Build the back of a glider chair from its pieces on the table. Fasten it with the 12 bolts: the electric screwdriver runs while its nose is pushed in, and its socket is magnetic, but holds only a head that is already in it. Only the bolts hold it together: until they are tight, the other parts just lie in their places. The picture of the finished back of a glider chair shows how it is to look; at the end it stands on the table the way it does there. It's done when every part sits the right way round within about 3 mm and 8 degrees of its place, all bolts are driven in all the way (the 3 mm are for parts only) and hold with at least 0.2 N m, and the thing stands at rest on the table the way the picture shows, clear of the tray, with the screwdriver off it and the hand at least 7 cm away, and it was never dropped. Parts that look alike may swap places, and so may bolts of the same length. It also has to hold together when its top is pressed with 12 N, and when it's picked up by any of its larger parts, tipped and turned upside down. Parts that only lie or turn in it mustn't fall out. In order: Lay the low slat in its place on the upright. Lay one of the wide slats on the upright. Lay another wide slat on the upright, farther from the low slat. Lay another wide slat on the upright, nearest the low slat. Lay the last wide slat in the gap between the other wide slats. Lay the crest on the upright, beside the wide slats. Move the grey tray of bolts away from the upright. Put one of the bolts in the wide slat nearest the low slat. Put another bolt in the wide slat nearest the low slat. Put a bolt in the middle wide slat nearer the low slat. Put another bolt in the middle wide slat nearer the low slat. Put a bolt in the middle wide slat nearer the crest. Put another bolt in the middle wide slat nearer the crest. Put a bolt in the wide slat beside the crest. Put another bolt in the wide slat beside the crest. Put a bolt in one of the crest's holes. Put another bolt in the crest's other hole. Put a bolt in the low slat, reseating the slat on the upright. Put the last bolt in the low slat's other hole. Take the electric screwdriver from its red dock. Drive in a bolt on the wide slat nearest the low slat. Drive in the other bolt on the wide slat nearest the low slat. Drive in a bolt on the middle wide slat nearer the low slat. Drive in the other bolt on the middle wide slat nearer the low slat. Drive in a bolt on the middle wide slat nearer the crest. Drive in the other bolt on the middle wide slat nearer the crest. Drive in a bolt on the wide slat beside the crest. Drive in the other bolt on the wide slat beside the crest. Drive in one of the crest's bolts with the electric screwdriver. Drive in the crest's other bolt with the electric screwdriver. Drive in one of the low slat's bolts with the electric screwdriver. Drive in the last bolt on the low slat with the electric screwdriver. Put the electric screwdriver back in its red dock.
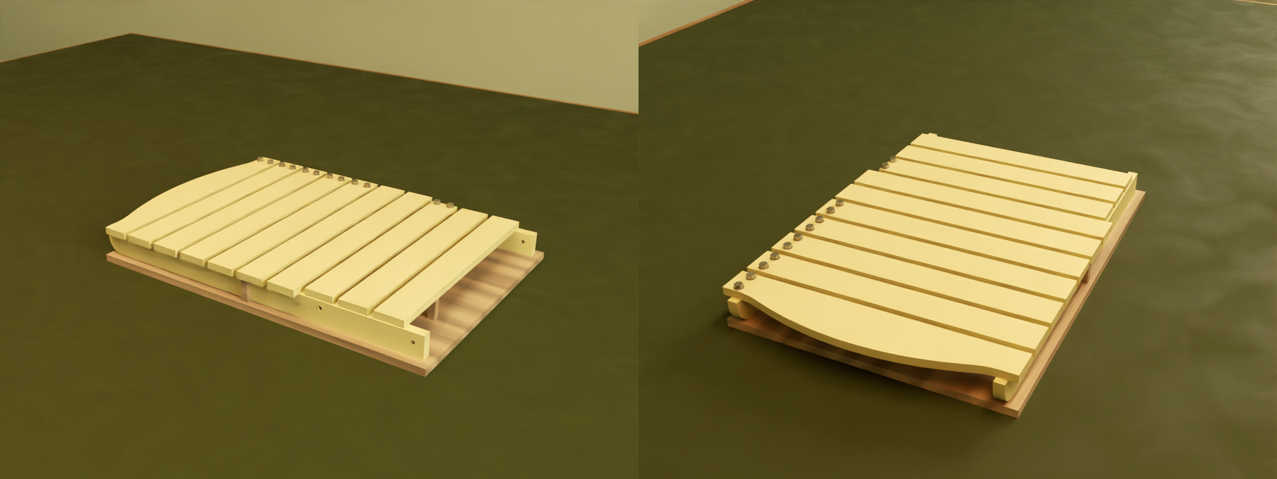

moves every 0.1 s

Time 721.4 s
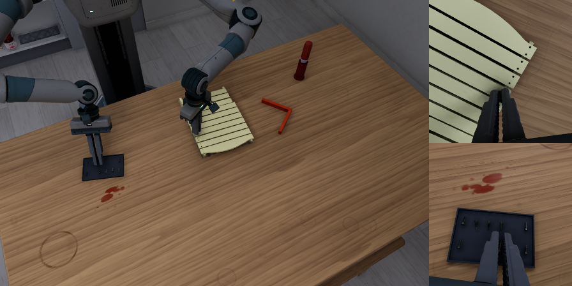C555 R402777416505587451400500490008e329677426 L490773451500600500447500415006e534703524

L500501500
hold
L500501501
L500501501
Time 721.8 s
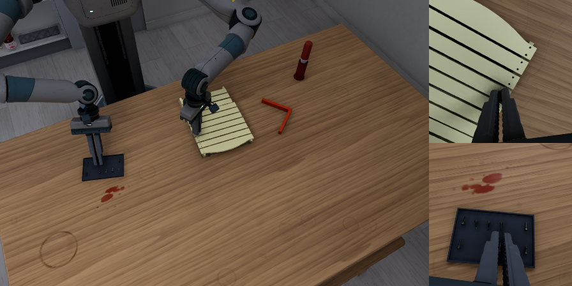C555 R402777416505587451400500490008e329677426 L490774451500600500447500415006e533703524

hold
hold
hold
L500500501
hold
L500501501
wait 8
Le493519501
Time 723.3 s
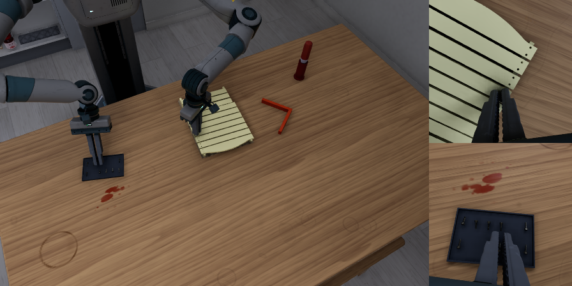C555 R402777416505587451400500490008e329677426 L490774451500600500447500415006e533703524

hold
hold
hold
hold
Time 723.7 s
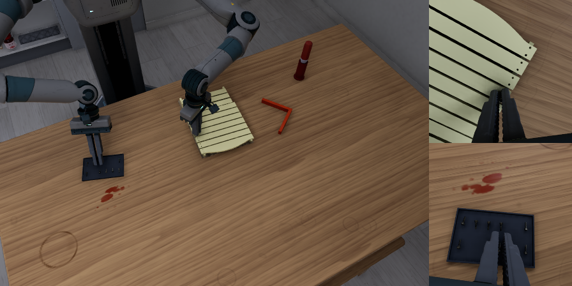C555 R402777416505587451400500490008e329677426 L490774450500600500447500415006e532708525

hold
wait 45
R500500501 L500500502500500500506
R499501501
R499503501
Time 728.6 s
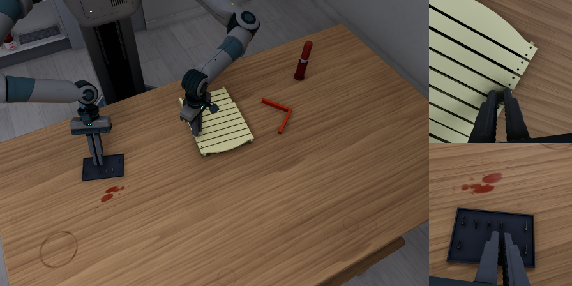C555 R402778416505587451400500490008e329677426 L490774451500600500447500415012e532708525

R499505501499500500500e505502499
R500506500 L500498500e498500497
R500505500e504503500 L500497500
R500502500 L500494500
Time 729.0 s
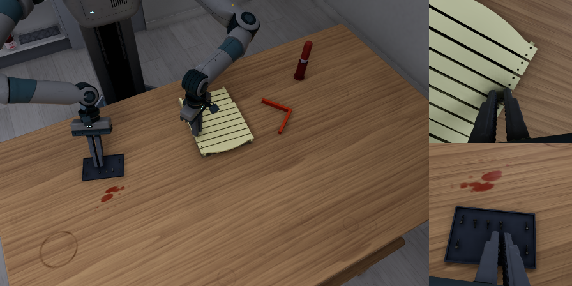C555 R402780416505587450400500490008e330677425 L490774450500600500447500415012e532708525

R499503502 L499494502
R499502501 L498490501500499500500
L495485501500497500500
R500500500500500500497 L490481501500493500524
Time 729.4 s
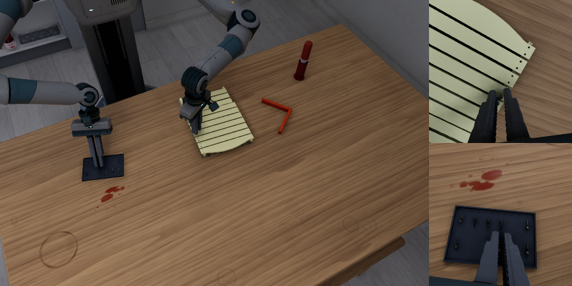C555 R402780416505587450400500490008e330678426 L489771451500600500448500414012e532706525

L482479500500488500500
R500500500500499500497 L474476499500482500500
L465474498500476500500
R499500501500500500500 L459473498500472500500
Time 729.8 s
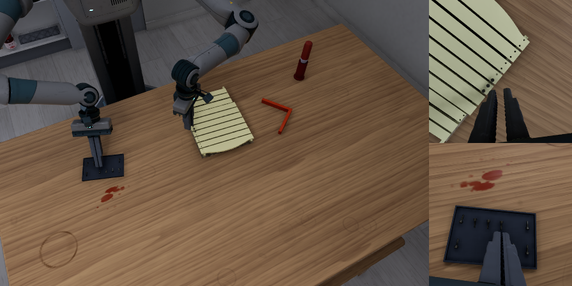C555 R402780416505587451401500490002e330678426 L481763450500600500466500406012e529704520

R499498501 L456475498501471500500e482487472
R500495501 L458479500501472500500
R501491501500501499500 L464485501500475500500
R504487502501502497500 L472491502500480500500
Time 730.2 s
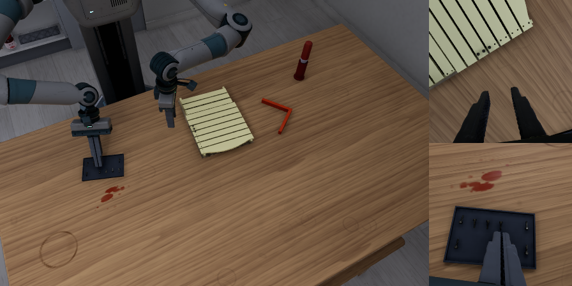C555 R402779416505587451400500490002e329678426 L466755449500600500501500400036e523701512

R508486505503504493500 L482498502500487500500
R513486509505508489500 L489503501500492500500
R518488513508512484500e488502502 L494505501
R524491516511516479500 L497505501
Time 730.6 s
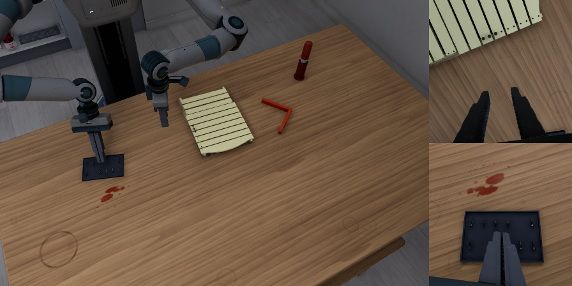C555 R406775418512588455401513500002e326677426 L461756449501600500514500401036e520702509

R529492520514519475500
R533492522517521472500 L500501501
R534493524519522472500e481521507
R535493524521522472500
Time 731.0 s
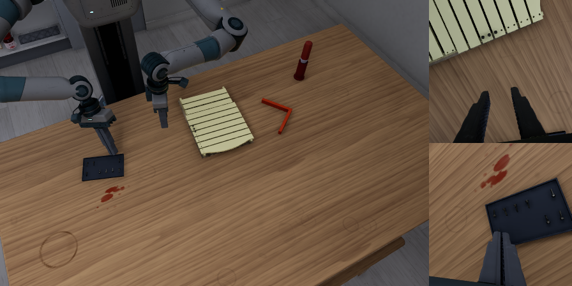C555 R417773426530589467413540529002e320683428 L461757449501600500514500401036e520703509

R535493524523522473500
R534494524525522475500
R534492523527522477500e490524506
R534492523528521478500
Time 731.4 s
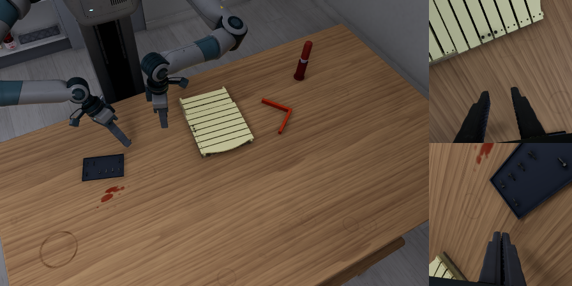C555 R429770434550585482441549564002e315692431 L461757449501600500514500401036e520702509

R534491523530520479500
R533491523531519481500e497523507
R533491522532517483500
R534492521530516485500
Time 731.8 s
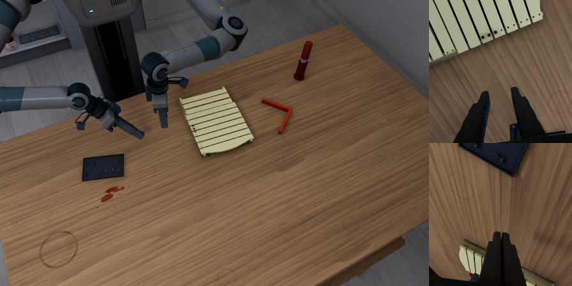C555 R441768441567574499469529591002e314700433 L461757449501600500514500401036e520702509

R534493520526513487500
R532493518522510490500
R528494514516507493500e517514500
R523496510510504496500
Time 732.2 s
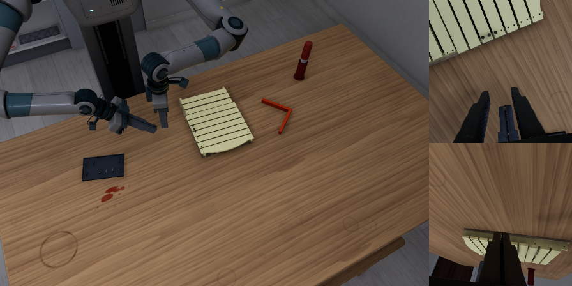C555 R453766447577564509485504599002e318708434 L461757449501600500514500401036e520702509

R517497506505502498500
R511498504
R506499502
hold
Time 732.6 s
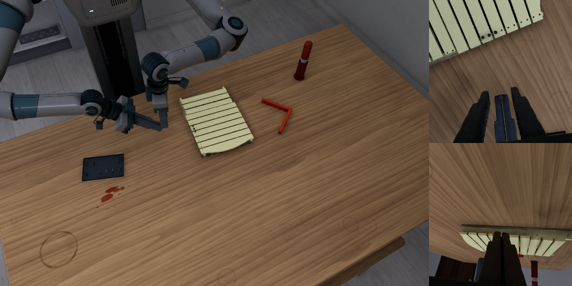C555 R458765449578562511487499599002e322709434 L461757449501600500514500401036e520703509

hold
hold
hold
R500499502
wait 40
L500499501500500500493
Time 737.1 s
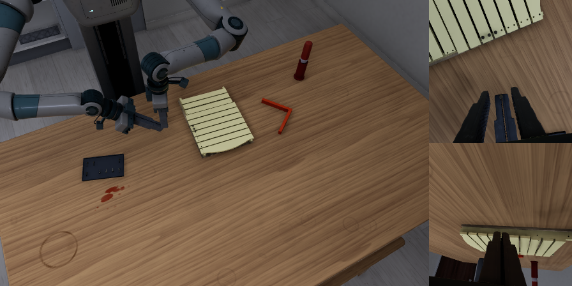C555 R458765449578562511487500599002e322709434 L461757449501600500514500401036e520703509

L500500501
L500502501500500500493
L499505501
L499506501500500500492
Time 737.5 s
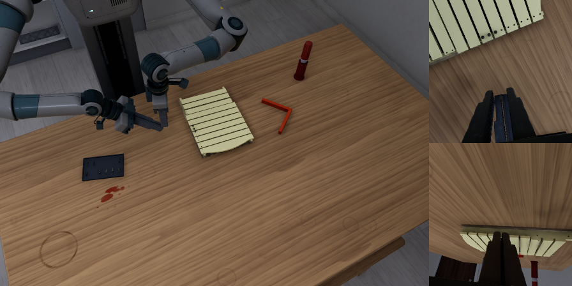C555 R458765449578562511487500599002e322709434 L461758449501600500514500401022e519703509

L499507501
L500506502
L500505502
L500503502
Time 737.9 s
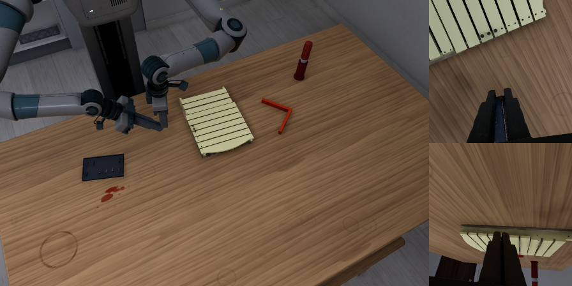C555 R458765449578562511487500599002e322709434 L460760449501600500514500401014e519704510

hold
R500499501 L500500501
L500499501500500500494
hold
